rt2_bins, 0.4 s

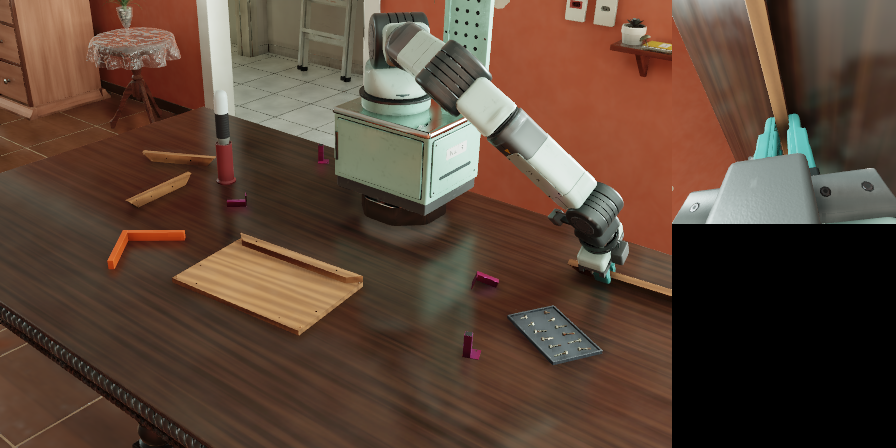R 20 492 25, -57 -5 -82, 82 6 -57, 13. Camera 1365 983 815, -67 -58 -46, -65 76 0

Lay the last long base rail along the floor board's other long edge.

0 132 128 127 125 166 126 231
